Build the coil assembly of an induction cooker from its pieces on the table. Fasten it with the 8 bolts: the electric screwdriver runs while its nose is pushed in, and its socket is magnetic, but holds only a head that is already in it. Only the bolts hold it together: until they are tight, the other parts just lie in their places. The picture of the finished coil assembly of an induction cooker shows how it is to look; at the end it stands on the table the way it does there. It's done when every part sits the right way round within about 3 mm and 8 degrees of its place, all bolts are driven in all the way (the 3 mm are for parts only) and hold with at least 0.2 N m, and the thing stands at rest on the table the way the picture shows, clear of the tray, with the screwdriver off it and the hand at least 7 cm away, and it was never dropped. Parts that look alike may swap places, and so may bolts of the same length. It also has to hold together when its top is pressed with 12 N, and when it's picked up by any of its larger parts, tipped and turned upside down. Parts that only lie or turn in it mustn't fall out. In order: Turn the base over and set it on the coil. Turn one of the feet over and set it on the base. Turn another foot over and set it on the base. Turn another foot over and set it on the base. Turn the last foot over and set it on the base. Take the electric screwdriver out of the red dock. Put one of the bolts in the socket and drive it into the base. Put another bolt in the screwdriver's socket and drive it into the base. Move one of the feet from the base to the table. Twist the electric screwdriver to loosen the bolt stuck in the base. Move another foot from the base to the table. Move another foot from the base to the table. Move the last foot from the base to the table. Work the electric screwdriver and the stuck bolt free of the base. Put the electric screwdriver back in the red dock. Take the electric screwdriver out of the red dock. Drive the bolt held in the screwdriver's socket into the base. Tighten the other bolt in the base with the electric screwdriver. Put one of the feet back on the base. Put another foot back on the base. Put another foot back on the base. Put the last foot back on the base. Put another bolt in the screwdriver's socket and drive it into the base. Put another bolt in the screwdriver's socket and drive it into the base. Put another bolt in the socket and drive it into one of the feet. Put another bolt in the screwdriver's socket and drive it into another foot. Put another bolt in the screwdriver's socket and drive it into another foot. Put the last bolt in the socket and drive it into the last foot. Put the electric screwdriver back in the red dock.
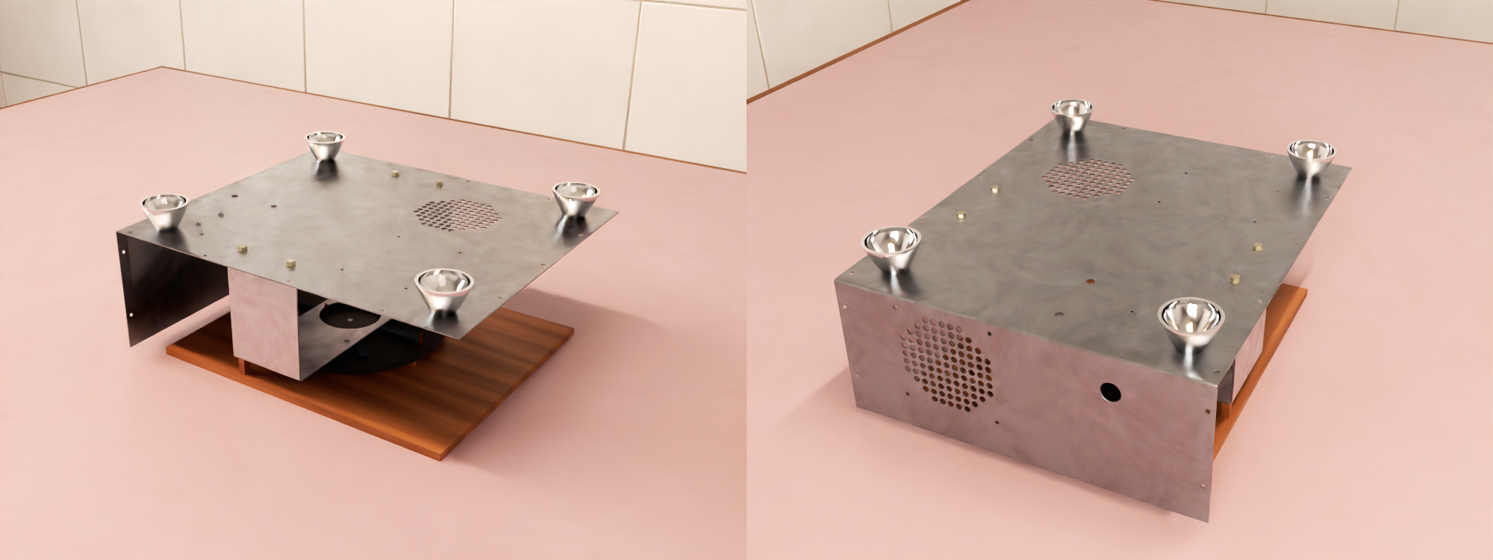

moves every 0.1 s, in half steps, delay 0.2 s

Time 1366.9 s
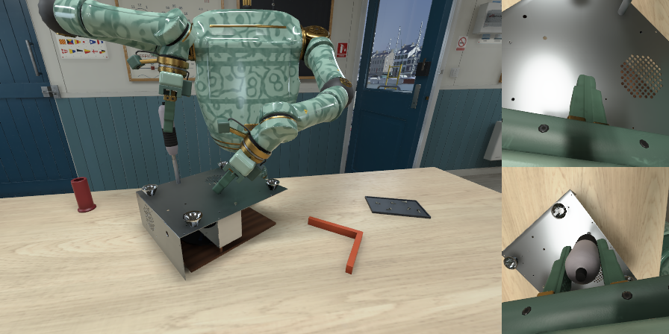C521 R450530392482598492471503596031e390464411 L480564377436576513520501598000e562512424

hold
hold
hold
hold
hold
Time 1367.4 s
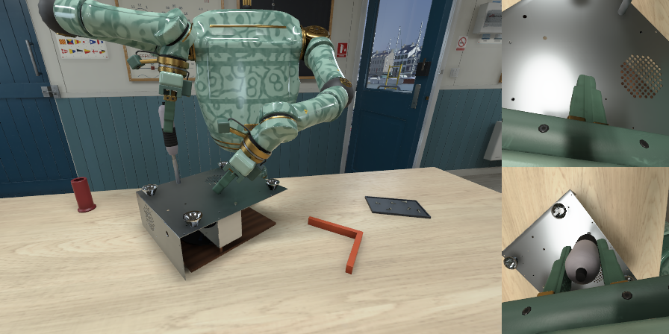C521 R450530392482598492471503596031e390464411 L480564377436576513520501598000e562512424

hold
hold
hold
hold
hold
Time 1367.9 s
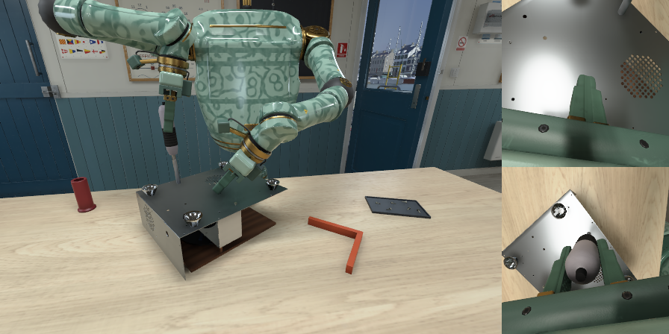C521 R450530392482598492471503596031e390464411 L480564377436576513520501598000e562512424

hold
hold
hold
hold
hold
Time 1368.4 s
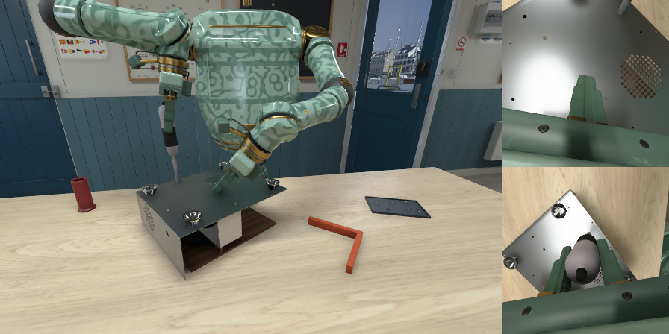C521 R450530392482598492471503596031e390464411 L480564377436576513520501598000e562512424

hold
hold
hold
hold
hold
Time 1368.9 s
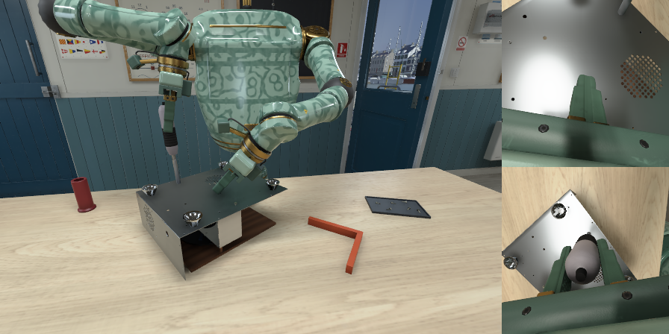C521 R450530392482598492471503596031e390464411 L480564377436576513520501598000e562512424

hold
hold
hold
hold
hold
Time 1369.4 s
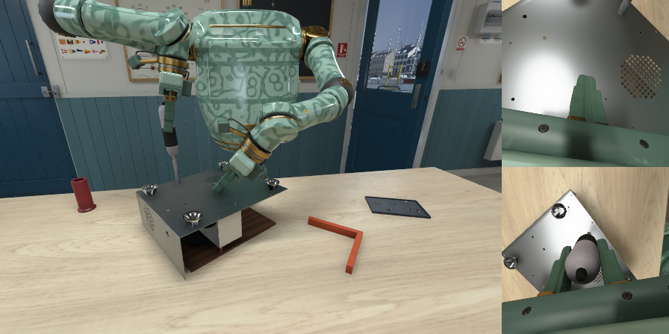C521 R450530392482598492471503596031e390464411 L480564377436576513520501598000e562512424

hold
hold
hold
hold
hold
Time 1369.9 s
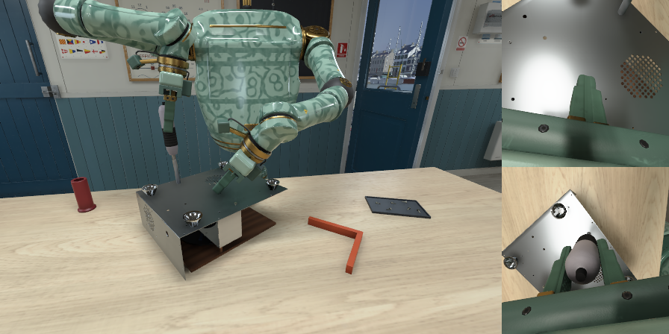C521 R450530392482598492471503596031e390464411 L480564377436576513520501598000e562512424

hold
hold
hold
hold
hold
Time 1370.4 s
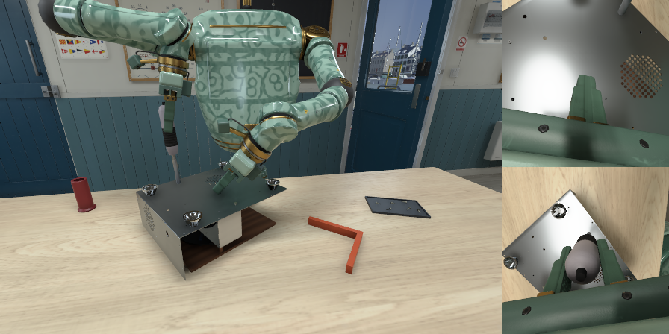C521 R450530392482598492471503596031e390464411 L480564377436576513520501598000e562512424

hold
hold
hold
hold
hold
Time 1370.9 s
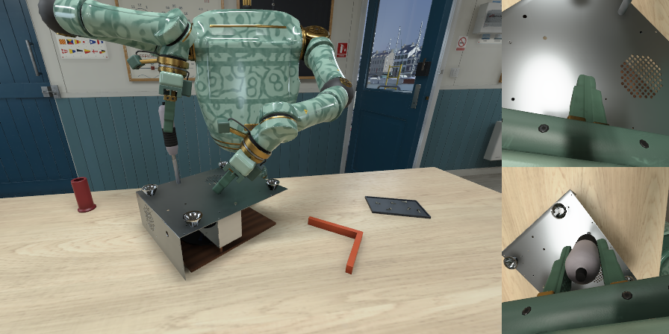C521 R450530392482598492471503596031e390464411 L480564377436576513520501598000e562512424

hold
hold
hold
hold
hold
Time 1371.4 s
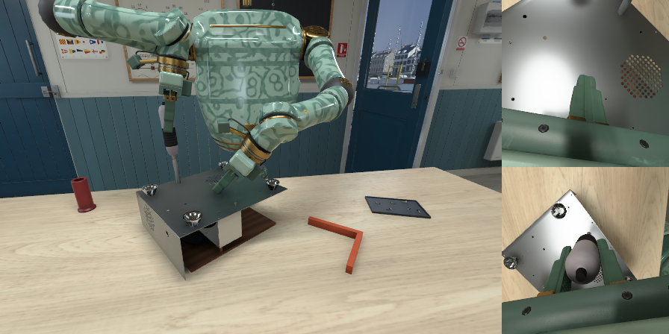C521 R450530392482598492471503596031e390464411 L480564377436576513520501598000e562512424

hold
hold
hold
hold
hold
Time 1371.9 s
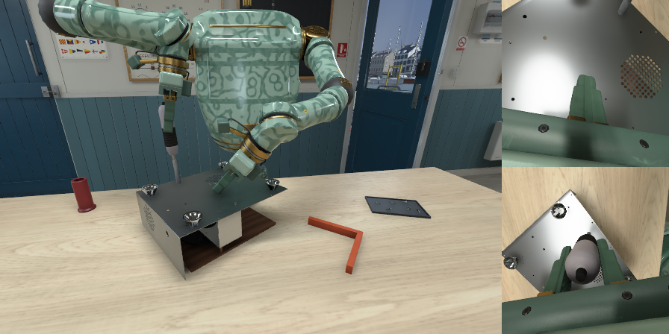C521 R450530392482598492471503596031e390464411 L480564377436576513520501598000e562512424

hold
hold
hold
hold
hold
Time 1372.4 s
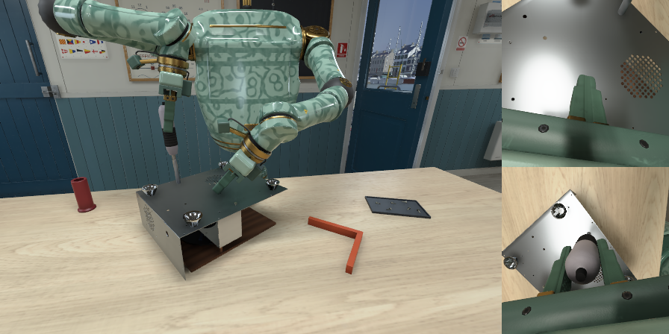C521 R450530392482598492471503596031e390464411 L480564377436576513520501598000e562512424

hold
hold
hold
hold
hold
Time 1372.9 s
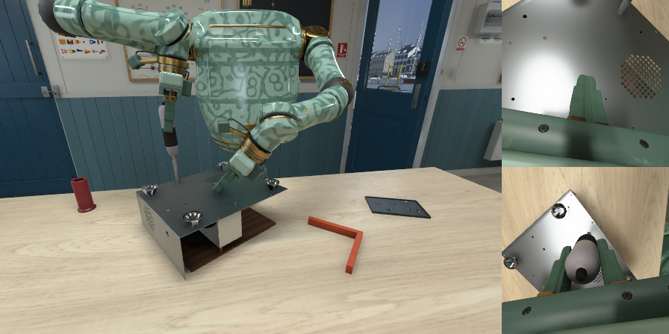C521 R450530392482598492471503596031e390464411 L480564377436576513520501598000e562512424

hold
hold
hold
hold
hold
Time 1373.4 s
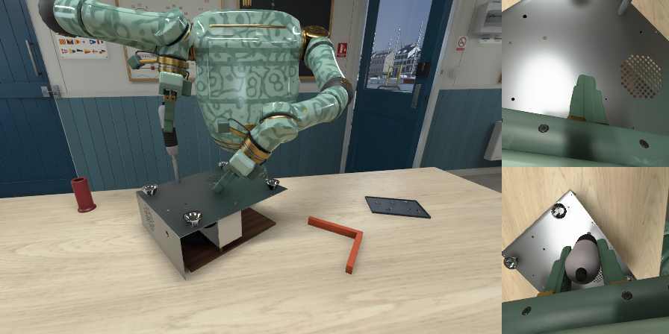C521 R450530392482598492471503596031e390464411 L480564377436576513520501598000e562512424

hold
hold
hold
hold
hold
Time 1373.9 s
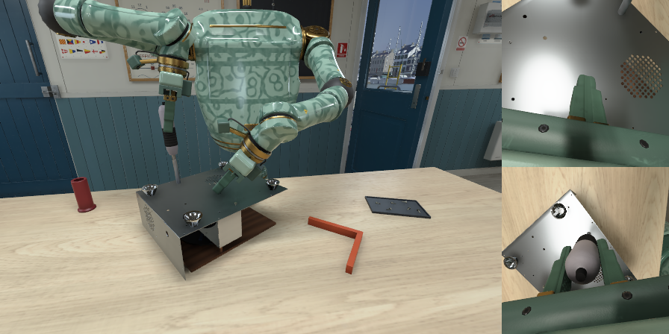C521 R450530392482598492471503596031e390464411 L480564377436576513520501598000e562512424

hold
hold
hold
hold
hold
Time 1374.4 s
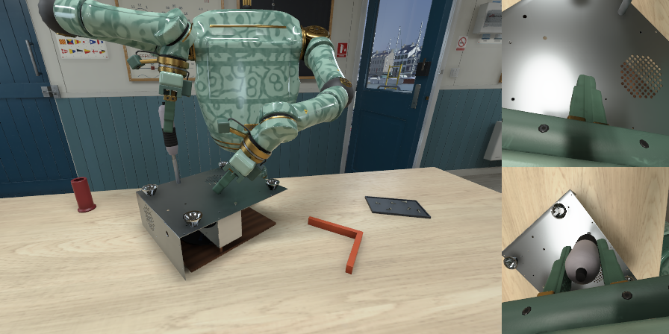C521 R450530392482598492471503596031e390464411 L480564377436576513520501598000e562512424

hold
hold
hold
hold
hold
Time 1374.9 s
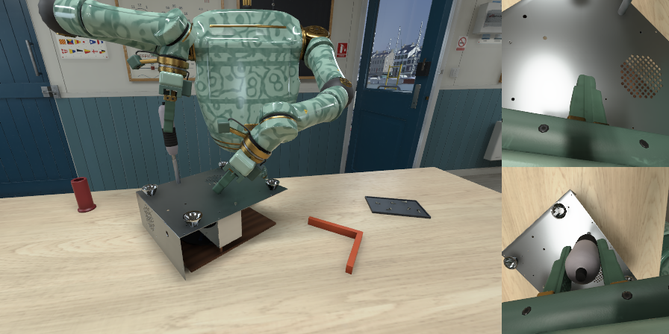C521 R450530392482598492471503596031e390464411 L480564377436576513520501598000e562512424

hold
hold
hold
hold
hold
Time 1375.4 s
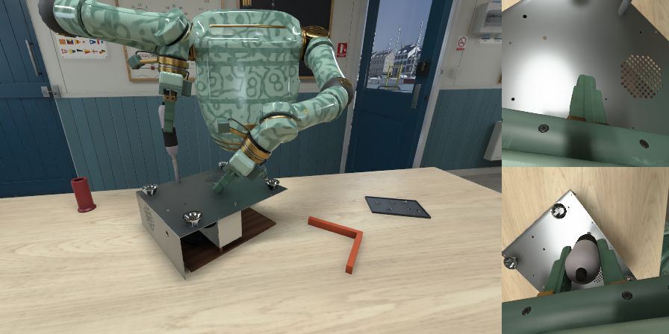C521 R450530392482598492471503596031e390464411 L480564377436576513520501598000e562512424

hold
hold
hold
hold
hold
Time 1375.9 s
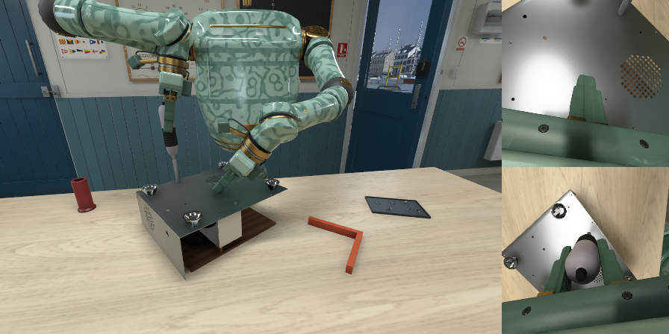C521 R450530392482598492471503596031e390464411 L480564377436576513520501598000e562512424

hold
hold
hold
hold
L500496500
